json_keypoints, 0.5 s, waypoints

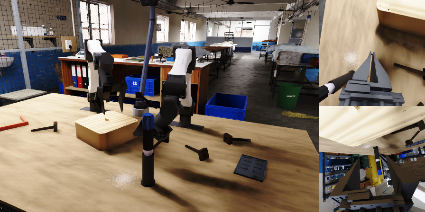R 391 73 912, 47 58 -67, -79 62 -1, 74. L 467 227 870, 25 -58 -77, -94 6 -35, 5. Camera 1135 604 1220, -88 -37 -30, -39 92 2
{"right": {"points": [335.2, 3.4, 992.3, 428.3, 44.0, 913.0, 354.3, 102.1, 911.7]}, "left": {"points": [437.0, 296.6, 963.1, 455.1, 227.3, 866.0, 478.8, 225.8, 874.8]}}

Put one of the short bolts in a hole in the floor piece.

{"left": {"points": [439.2, 225.9, 966.3, 438.7, 135.3, 886.9, 458.5, 134.8, 889.9]}}
